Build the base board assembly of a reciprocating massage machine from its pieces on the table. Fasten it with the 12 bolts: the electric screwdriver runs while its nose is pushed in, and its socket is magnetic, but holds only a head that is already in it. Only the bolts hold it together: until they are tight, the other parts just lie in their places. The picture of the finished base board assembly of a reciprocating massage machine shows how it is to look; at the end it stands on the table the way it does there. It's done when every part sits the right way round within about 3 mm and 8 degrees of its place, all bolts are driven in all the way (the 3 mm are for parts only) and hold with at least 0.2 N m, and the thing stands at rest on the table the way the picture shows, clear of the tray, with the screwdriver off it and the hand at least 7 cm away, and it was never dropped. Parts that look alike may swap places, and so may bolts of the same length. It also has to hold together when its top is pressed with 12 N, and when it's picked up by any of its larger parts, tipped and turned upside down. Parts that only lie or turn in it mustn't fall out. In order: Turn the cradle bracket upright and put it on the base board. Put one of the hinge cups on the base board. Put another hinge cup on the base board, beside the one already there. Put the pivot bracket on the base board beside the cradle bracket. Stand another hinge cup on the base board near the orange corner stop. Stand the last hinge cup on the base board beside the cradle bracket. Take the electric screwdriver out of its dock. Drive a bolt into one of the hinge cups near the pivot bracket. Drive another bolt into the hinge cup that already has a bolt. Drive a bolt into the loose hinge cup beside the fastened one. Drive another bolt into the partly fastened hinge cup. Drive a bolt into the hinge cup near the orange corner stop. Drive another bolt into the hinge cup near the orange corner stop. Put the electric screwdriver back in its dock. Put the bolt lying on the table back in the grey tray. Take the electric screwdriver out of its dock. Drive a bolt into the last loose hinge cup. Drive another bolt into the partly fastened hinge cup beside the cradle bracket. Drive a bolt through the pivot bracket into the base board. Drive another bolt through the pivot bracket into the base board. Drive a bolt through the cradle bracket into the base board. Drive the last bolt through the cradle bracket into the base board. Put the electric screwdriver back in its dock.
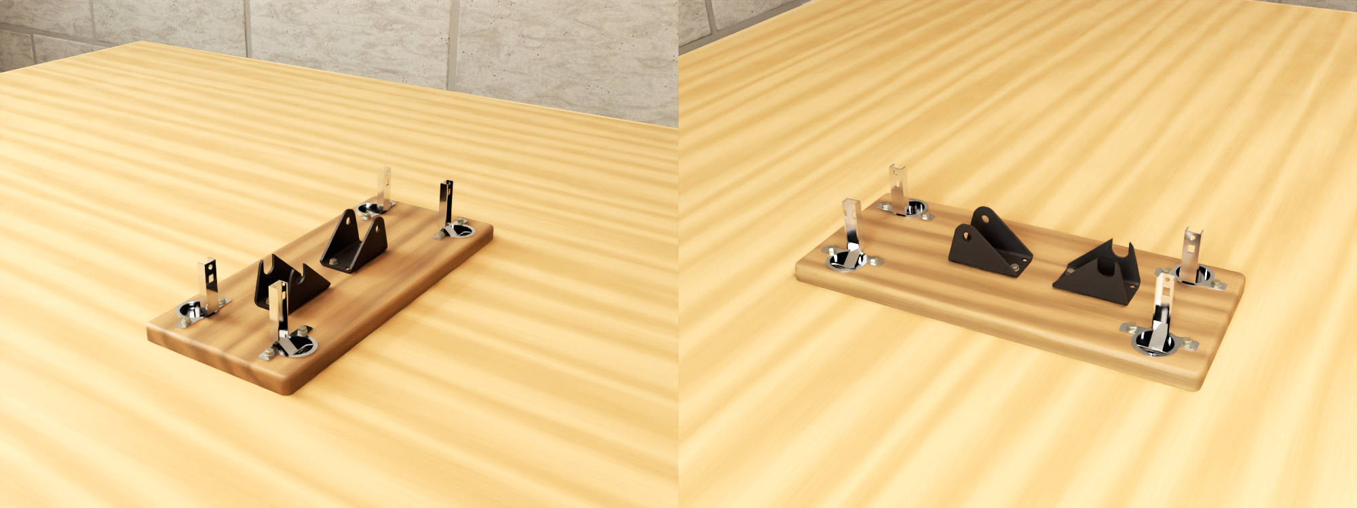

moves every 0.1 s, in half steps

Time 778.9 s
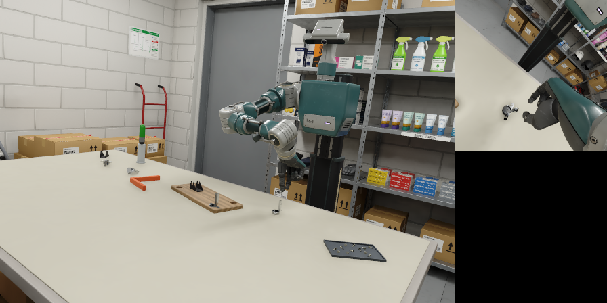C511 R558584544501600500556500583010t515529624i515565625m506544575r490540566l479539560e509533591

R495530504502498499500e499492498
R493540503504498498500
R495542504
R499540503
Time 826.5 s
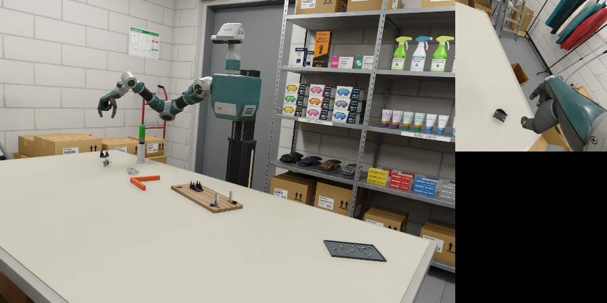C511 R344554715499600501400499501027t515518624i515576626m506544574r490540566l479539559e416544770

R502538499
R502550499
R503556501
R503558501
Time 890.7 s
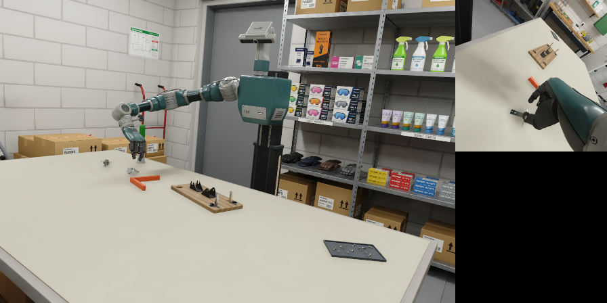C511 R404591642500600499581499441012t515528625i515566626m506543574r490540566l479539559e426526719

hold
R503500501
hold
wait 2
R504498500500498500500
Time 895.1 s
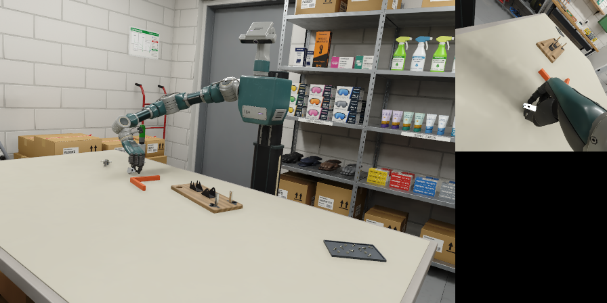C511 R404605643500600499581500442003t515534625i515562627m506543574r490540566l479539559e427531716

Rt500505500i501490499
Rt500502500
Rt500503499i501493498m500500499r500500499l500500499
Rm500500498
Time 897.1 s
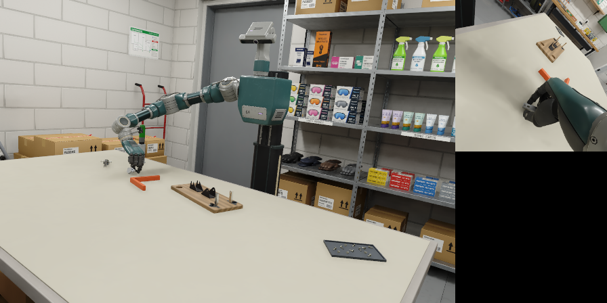C511 R404605643500600499581500442005t515532625i516561626m506544571r490540564l479539557e427531716

R504502500t500498500i499506499m500500502r500500501l500500501
Rr500500502
Rt500499499m500500502l500500502
R503498501t500498499i499503499m500500501
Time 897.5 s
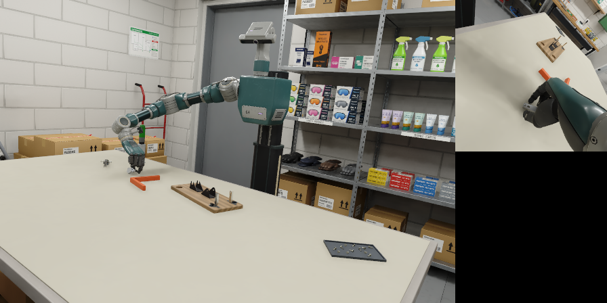C511 R404606643500600500581500442009t515531625i515566625m506544573r490540565l479539559e427531716

R503492501i500501500m500500501
R504482500i500499500
R504468500
R503458501i500498500
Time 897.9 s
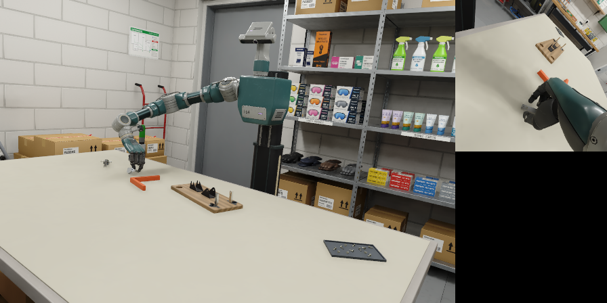C511 R404603643500600500581500442010t515529624i515566625m506544574r490540566l478539559e427529717

R503452501
R504452498
R504462500
R503476501
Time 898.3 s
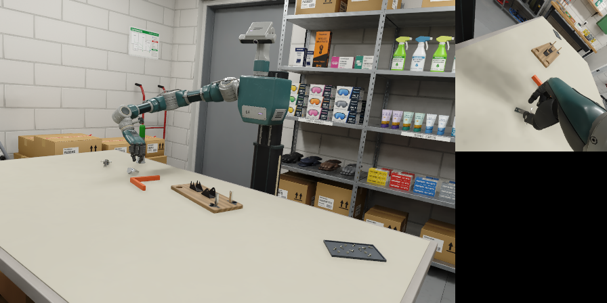C511 R404593644499600500581500442010t515529624i515565625m506544574r490540566l478539559e426526720

R502488499
hold
hold
hold
R503498501
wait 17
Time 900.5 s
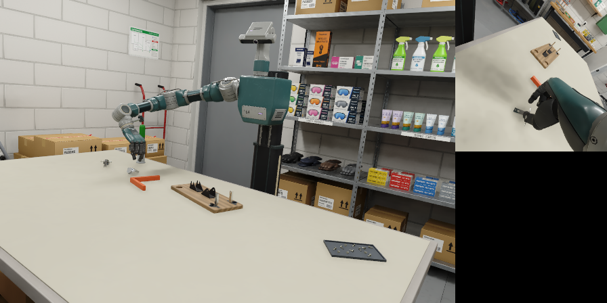C511 R404592643500600500581500442010t515529624i515565625m506544574r490540566l478539559e426525720

R503506501t501502500i501497500
R503518501t501506499i501493499m500500497r500500497l500500497
R504534500t500499500i500501500m500500501r500500501l501500500
R504550500m500500501r500500501
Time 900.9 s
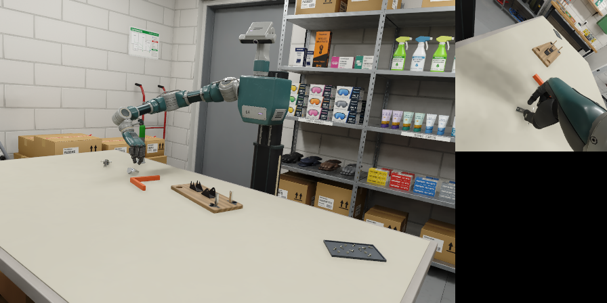C511 R404597643500600500581500442006t515532624i516562625m506544573r490540565l479539558e426527719

R504552500500502500500l500500502e501516487
R503540501t500498501
R502526499
R503516501
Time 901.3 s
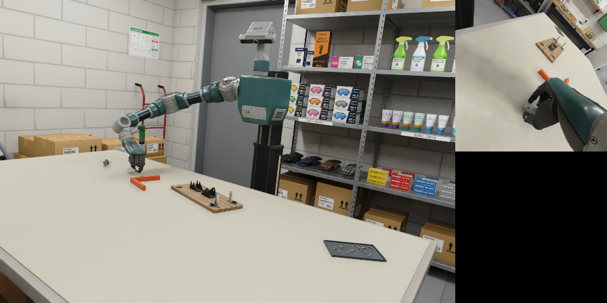C511 R404605643500600500581500441011t515528625i515565625m506544574r490540566l479539560e427530717

R503506501
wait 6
Rt500503500
Rt500506500i500496500
hold
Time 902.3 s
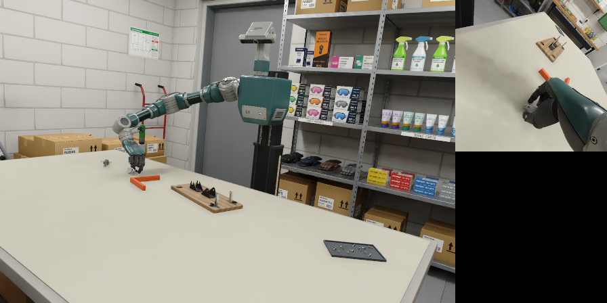C511 R404606644499600500581500441009t515530625i515564625m506544574r490540566l479539560e427530717

Rt500507499i500496500
Rt500508499i500496500
Ri500496500
Rt500505500i500496500
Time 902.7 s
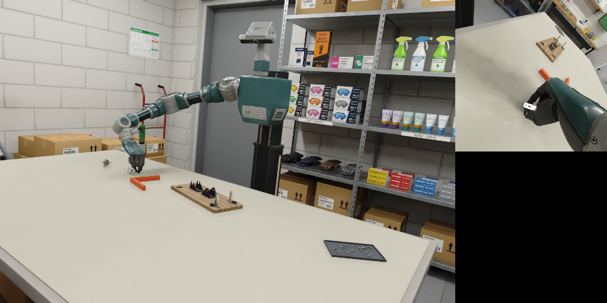C511 R404606643500600500581500441001t515536625i516560626m506544574r490540566l479539560e427530717

Rt500502499i500498499
R503502501m500500498r500500499l500500499
Rr500500498l500500498
Rm500500497
R503498501r500500498
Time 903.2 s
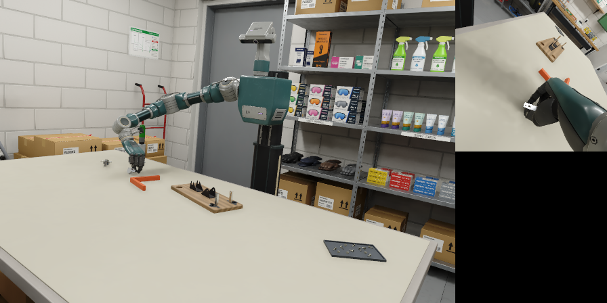C511 R404606643500600500581500441001t515535624i516560625m506544572r490540564l478539558e427530717

R502492499
R499484498l501500499
R498476496
R498470496
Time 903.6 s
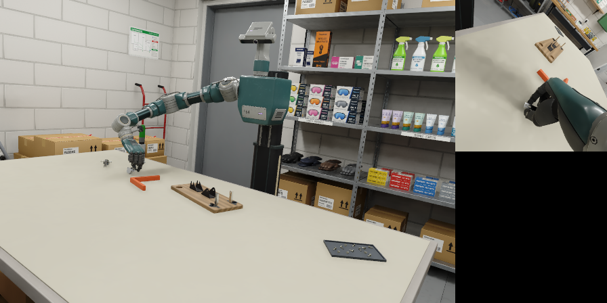C511 R404603643500600500581500441001t515536624i516560625m506544571r490540563l479539557e427530717

R498468494
R499470494t501502500
R500474496i500499500
R500480496
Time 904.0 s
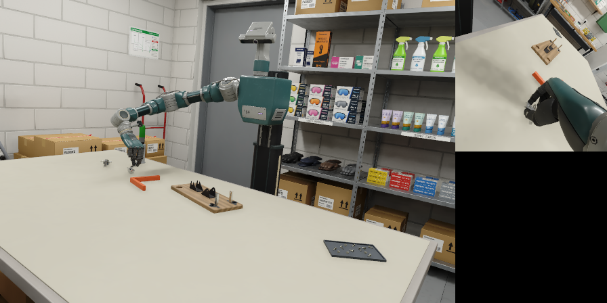C511 R403597642500600500581500441000t515536624i516559625m506544571r490540563l479539557e426528717

R501486497
Ri500498500
hold
hold
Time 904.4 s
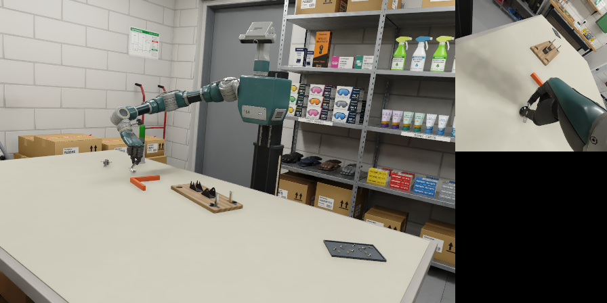C511 R403595642500600500581500441000t515537624i516558625m506544571r490540563l479539557e426527717

Rt500502499
hold
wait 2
Rt500502500i501497499
Rt500506499i501494498m500500498r500501498l500501499
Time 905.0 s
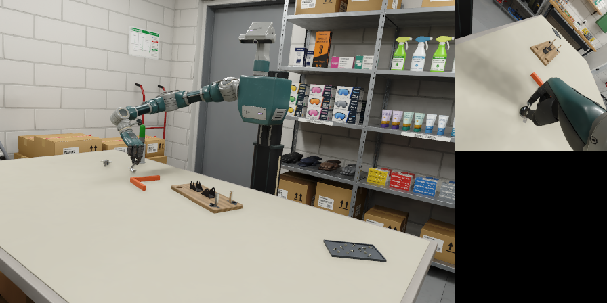C511 R403595642500600500581500441000t515537624i516558625m506544571r490540563l479539557e426527717

Ri501493498m500500497r500500497l500500498
Ri501494498m500500497l500500498
Rt501507498m500500497r500500497l500500498
Rm500500497l500501498
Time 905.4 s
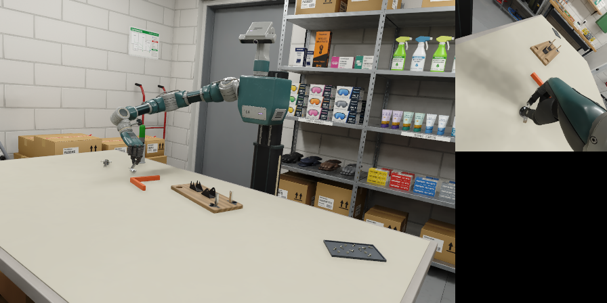C511 R403595642500600500581500441000t515538624i516557625m507544568r490540560l479540555e426527717

Rm500500497l500501498
Rr499501498
Rl500501499
hold
Rr500501499
hold
hold
Rm500501499
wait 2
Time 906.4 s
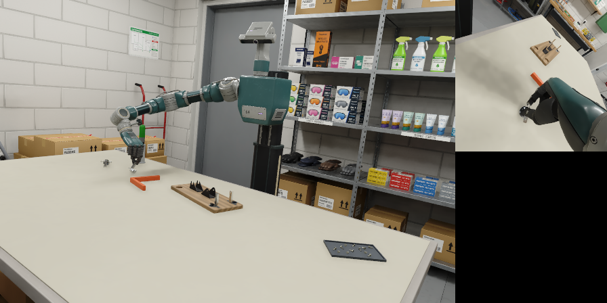C511 R403596642500600500581500441000t515538624i516557625m507545564r490542557l478541552e426527717

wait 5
Rt502506498
hold
hold
hold
